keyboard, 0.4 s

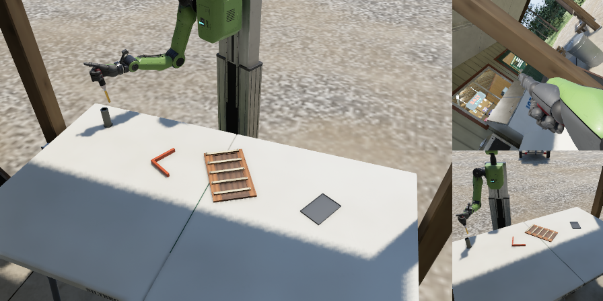R -625 888 1567, -18 0 -98, -98 0 18, 0, tips 66 95 80, 22 41 72, 5 37 68, -12 38 70. Base. Camera 1197, -1 65 76, 100 1 0

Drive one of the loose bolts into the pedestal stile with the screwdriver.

> index -1 -1 -1 middle 0 -1 -1 ring 0 0 -1
